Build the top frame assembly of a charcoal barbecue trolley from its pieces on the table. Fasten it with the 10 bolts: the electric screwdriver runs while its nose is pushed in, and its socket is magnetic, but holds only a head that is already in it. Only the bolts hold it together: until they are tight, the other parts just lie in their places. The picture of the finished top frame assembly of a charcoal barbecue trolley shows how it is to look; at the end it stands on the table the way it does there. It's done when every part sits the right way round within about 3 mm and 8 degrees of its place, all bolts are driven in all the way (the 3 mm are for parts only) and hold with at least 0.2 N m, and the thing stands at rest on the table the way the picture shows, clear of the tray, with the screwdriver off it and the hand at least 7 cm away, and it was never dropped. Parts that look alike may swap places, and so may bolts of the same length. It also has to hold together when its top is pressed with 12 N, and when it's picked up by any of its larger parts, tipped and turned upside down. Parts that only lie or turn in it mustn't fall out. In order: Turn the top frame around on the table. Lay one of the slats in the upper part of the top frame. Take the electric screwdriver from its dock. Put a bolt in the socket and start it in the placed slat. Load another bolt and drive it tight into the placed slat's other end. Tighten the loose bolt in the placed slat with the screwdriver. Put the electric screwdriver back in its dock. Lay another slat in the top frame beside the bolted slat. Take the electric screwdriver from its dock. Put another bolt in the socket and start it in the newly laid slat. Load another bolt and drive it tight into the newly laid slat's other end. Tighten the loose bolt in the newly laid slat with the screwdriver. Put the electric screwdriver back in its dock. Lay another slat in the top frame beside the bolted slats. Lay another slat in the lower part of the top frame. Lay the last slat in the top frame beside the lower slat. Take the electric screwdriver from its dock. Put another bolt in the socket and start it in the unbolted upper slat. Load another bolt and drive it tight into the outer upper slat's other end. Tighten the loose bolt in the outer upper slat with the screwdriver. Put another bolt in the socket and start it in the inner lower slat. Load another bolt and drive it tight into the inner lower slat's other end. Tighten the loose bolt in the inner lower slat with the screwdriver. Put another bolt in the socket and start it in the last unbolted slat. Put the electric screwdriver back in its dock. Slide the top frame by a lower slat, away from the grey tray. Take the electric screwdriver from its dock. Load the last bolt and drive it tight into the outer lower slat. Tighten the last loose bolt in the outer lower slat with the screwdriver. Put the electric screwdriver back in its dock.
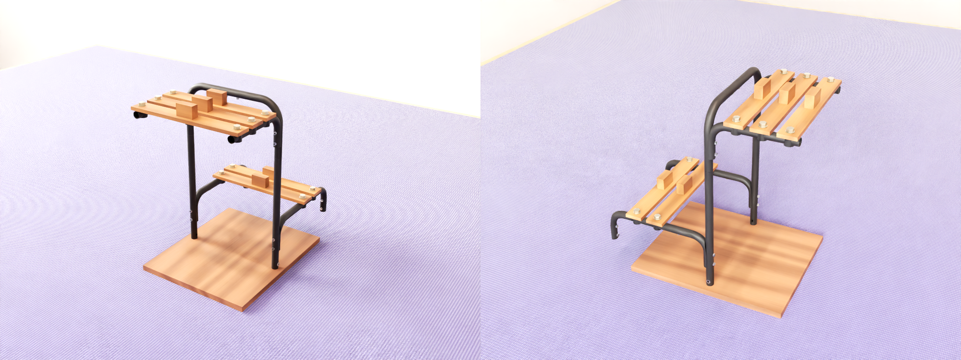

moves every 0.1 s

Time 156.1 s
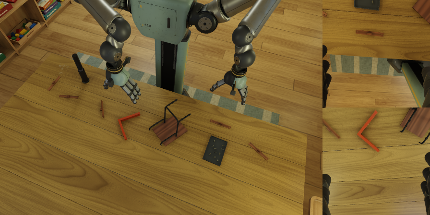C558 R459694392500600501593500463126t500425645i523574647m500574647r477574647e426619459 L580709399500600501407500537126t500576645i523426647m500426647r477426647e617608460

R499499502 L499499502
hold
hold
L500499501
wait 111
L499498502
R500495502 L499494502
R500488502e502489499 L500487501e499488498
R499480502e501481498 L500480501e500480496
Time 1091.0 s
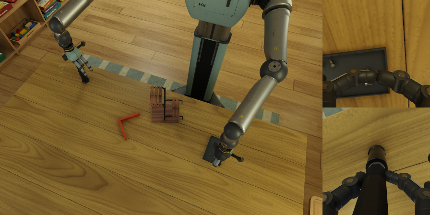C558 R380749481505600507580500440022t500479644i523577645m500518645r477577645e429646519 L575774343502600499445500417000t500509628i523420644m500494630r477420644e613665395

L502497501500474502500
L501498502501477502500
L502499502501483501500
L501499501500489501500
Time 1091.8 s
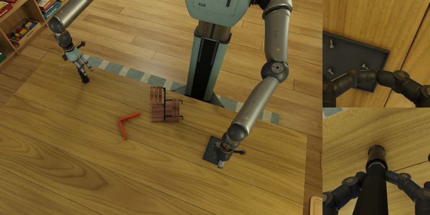C558 R380749481505600507580500440022t500479644i523577645m500518645r477577645e429646519 L575773343500600500480500402000t500509628i523420644m500494630r477420644e615667395

hold
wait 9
R502501502 L501498503500500501500
R502498502 L500497504500500502500
R502493502 L500496507501500503500
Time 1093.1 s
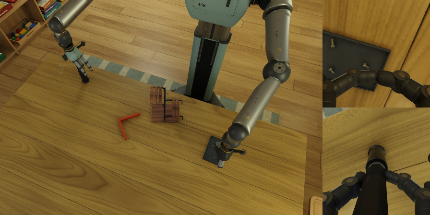C558 R380749481505600507580500440022t500478644i523577645m500518645r477577645e429646520 L575773344499600500480500402000t500509628i523420644m500494630r477420644e617666395

R502486502 L500494510501500505500
R502476501 L499493513501500507500
R502467500 L499492515502500508500
R502461501 L498492515503500509500
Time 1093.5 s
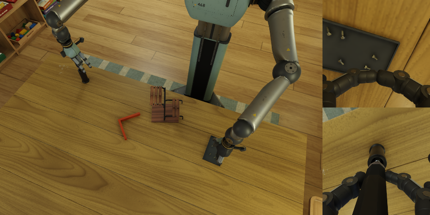C558 R380740481504600507580501440022t500478644i523577645m500518645r477577645e428643523 L573770349490599502480500402000t500509628i523420644m500494630r477420644e628666395

R502458501 L497491514502500509500
R505461498500499500500e499481501 L496492514502500509500
R509467496500497500500 L497493513502500508500e519506505
R514471492500495500500e500474499 L497493513502500508500
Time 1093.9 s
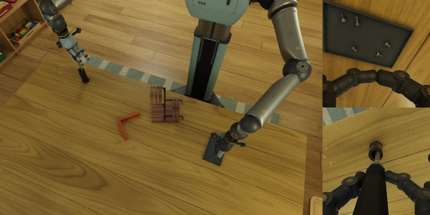C558 R381725480504600507581501441022t500478644i523577645m500517645r477577645e428635526 L571766354477597504480500402000t500509628i523420644m500494630r477420644e638666396

R522471488500492499500t500520492 L498494515502500508500e521508505
R530472481499489500500e502476500 L497489514501500509500
R538481481500487500500e502483501 L499495517502500509500
R541482476499485499500 L497491514502500510500
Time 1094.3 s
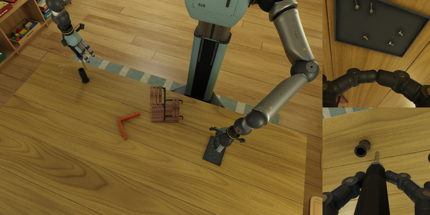C558 R393715473503600507589500455022t500478644i523577645m500518645r477577645e429627529 L569763361466594506480500402000t500509628i523420644m500494630r477420644e648669399

R543487476499485499500e501488493 L497493516502500509500
R543488474499485499500 L496493516502500509500
R543488474499485499500 L496493515502500509500
R544488475499484499500 L497493514502500509500
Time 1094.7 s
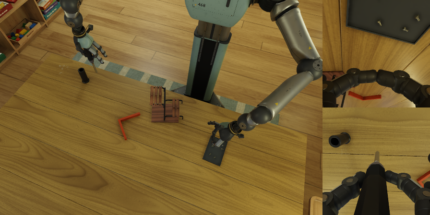C558 R411710462503600507597499476022t500478644i523577645m500518645r477577645e429623526 L567760367454588509481500402000t500509628i523420644m500494630r477420644e656670403

R544487476498484499500e501487484 L497492515502500509500
R544486477498484499500 L497492515502500509500
R546485479499484499500 L497492515502500510500
R547487482499485500500 L496493515502501510500
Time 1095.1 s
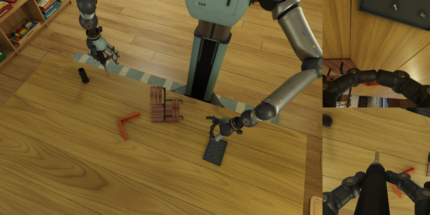C558 R430705453502600506600498500022t500478644i523577645m500518645r477577645e430618520 L565757373442581511481500402000t500509628i523420644m500494630r477420644e662671407

R548487483499485500500 L496492515502501509500
R548488483499484499500e507483476 L496492516502500509500
R547488484499484499500e509478474 L496492515502499509500
R545487485499485500500 L496493516502500509500
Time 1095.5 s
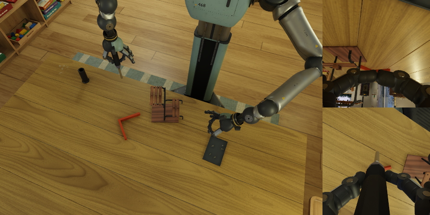C558 R450701445500600505597498523022t500478644i523577645m500518645r477577645e432611511 L562754380432572514481501402000t500509628i523420644m500494630r477420644e668673410

R546487484499484499500 L496491516502500510500
R545489484500484499500e513484468 L497492515502500509500
R546488483500484500500 L496492516502500509500
R546487483499484500500 L496493516502500509500
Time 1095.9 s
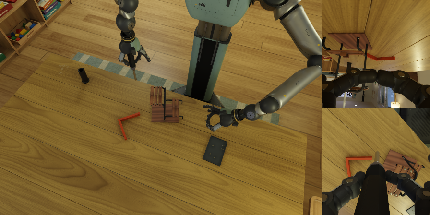C558 R470696438499600504589499546022t500478644i523577645m500518645r477577645e438604497 L560751386423562516481501402000t500509628i523420644m500494630r477420644e673674415

R546487484499484499500 L496492515501500509500
R546488485499484499500e522484467 L496491515501500509500m500504498
R547490486500485500500 L496491516502500510500
R547492487500485500500 L496492516502500509500
